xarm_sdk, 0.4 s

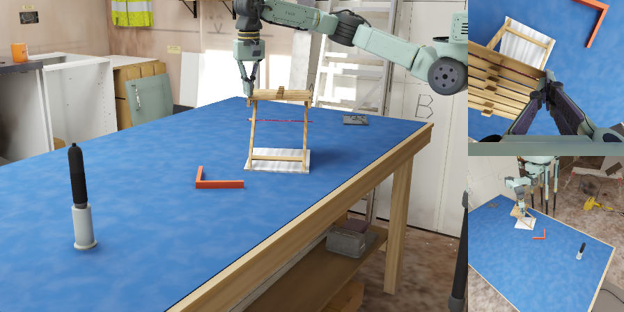R 734 289 229, 2 -2 -100, 64 77 0, 0. Base. Camera -122 1554 529, 56 -77 -32, -81 -58 -1
arm.set_servo_cartesian([733.8, 288.9, 228.7, -179.9, 1.4, 140.0])
arm.set_gripper_position(0)
base.move(0.0, 0.0, 0.0)

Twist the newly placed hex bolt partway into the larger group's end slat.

arm.set_servo_cartesian([731.2, 286.6, 226.7, -179.5, 1.5, 104.2])
base.move(0.1, 0.1, 0.0)
